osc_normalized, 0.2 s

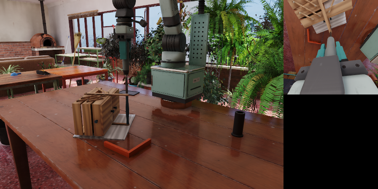R 437 19 1092, -1 -1 -100, -89 -46 1, 35. Camera 1039 683 1165, -70 -66 -27, -68 73 -1

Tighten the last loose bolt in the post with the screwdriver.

[-0.003, -0.005, -0.005, 0.000, 0.000, 0.000, 1.00]
